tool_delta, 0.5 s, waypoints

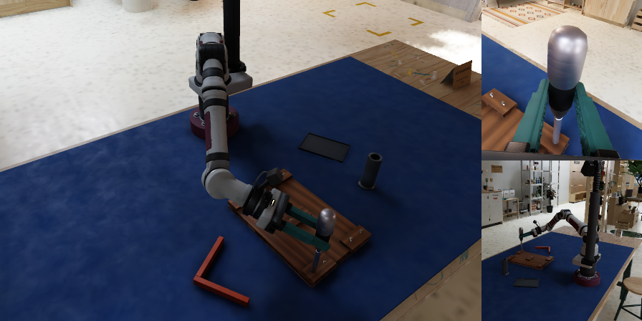R 174 591 452, 89 33 -32, -34 0 -94, 29. Camera 741, 0 65 76, 100 -1 0

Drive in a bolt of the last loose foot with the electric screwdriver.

R499492500498499494471
